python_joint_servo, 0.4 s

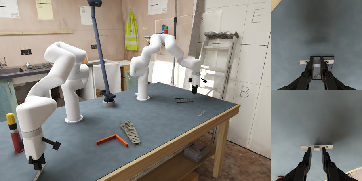R joints 6 35 -46 113 34 47 67, 486 -642 56, 0 1 -100, 81 -59 0, 27. L joints 23 36 -73 126 45 52 -24, 380 666 84, 1 0 -100, 82 -57 1, 17. Camera 1304 -710 613, -75 58 -31, 61 79 -2
right.servo_j([0.108, 0.604, -0.809, 1.968, 0.598, 0.827, 1.163])
right.gripper.move(0.027)
left.servo_j([0.398, 0.623, -1.277, 2.197, 0.792, 0.910, -0.411])
left.gripper.move(0.017)

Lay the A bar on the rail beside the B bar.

right.servo_j([0.109, 0.604, -0.810, 1.968, 0.598, 0.827, 1.164])
left.servo_j([0.759, 0.445, -1.373, 2.372, 0.641, 0.782, -0.700])
left.gripper.move(0.009)
